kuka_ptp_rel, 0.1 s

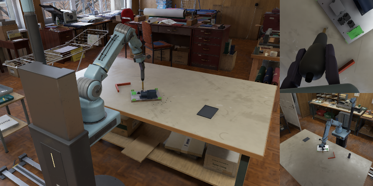R joints 2 51 22 74 -57 75 -92, 683 53 952, 4 -26 -97, -98 -19 1, 34. Torso joints 535. Base. Camera -697 -812 1543, 75 49 -44, 53 -85 -2

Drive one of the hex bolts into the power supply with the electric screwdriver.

PTP_REL {A1 0.00, A2 -0.39, A3 0.02, A4 0.08, A5 0.07, A6 0.33, A7 -0.24}
GRIP(19.6)
